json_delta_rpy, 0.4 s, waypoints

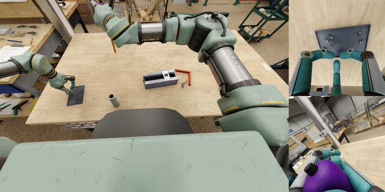R 652 182 394, 86 50 -2, 21 -40 -89, 11, tips 0 2 136, -13 -8 57, 19 -13 85. L 466 476 38, 0 -1 -100, -85 -53 1, 17, tips 0 16 133, 14 -8 133, -14 -8 132. Base. Camera 93 0 585, 49 -3 -87, -5 -100 0

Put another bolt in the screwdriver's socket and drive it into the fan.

{"right": {"position": {"x": -0.4, "y": -0.1, "z": 0.5}, "rotation": {"roll": -0.2, "pitch": 0.3, "yaw": 0.0}, "grip": 0.00, "thumb": {"thumb_x": 0.0, "thumb_y": 2.6, "thumb_z": -1.3}, "index": {"index_x": 26.0, "index_y": 21.0, "index_z": -38.0}, "middle": {"middle_x": -39.6, "middle_y": 13.1, "middle_z": -63.2}}, "left": {"position": {"x": -25.5, "y": 3.2, "z": -1.3}, "rotation": {"roll": 0.4, "pitch": 0.0, "yaw": 27.7}, "thumb": {"thumb_x": 0.0, "thumb_y": 0.0, "thumb_z": -0.1}, "index": {"index_x": -0.7, "index_y": 0.5, "index_z": -0.1}, "middle": {"middle_x": 0.7, "middle_y": 0.5, "middle_z": -0.1}}, "base": {"forward": 0.1, "left": -0.2, "turn_left": 0.0}}
